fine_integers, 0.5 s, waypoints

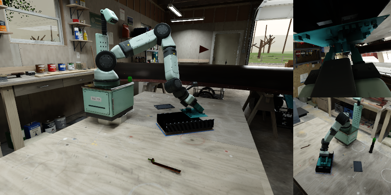R 520 155 111, 60 49 -64, -63 78 0, 50. Camera 613 -800 418, -40 88 -26, 91 42 1
51959,15490,11079,-7662,21578,3639,4987

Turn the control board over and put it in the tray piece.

51900,15432,6831,-7642,21586,3629,3990
